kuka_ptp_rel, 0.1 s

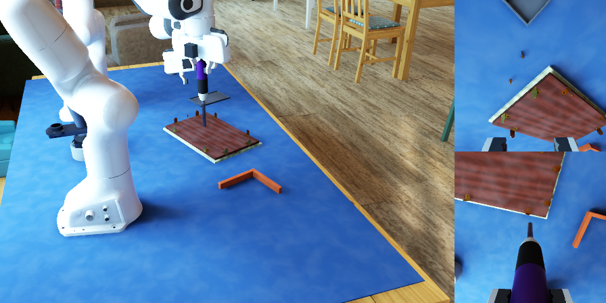R joints 26 -29 8 152 5 57 -3, 371 -147 305, 0 1 -100, 55 -84 0, 31. L joints 17 -4 6 159 46 25 45, 417 204 138, 0 -32 -95, 89 -43 14, 40. Camera 60 -1442 758, 25 84 -49, 96 -29 -2

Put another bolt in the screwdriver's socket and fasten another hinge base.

R: PTP_REL {A1 -1.05, A2 -2.95, A3 -1.80, A4 1.67, A5 -0.94, A6 1.34, A7 -2.16}
R: GRIP(0.4)
L: PTP_REL {A1 -0.48, A2 -0.17, A3 1.04, A4 -0.06, A5 -6.73, A6 -0.05, A7 4.06}
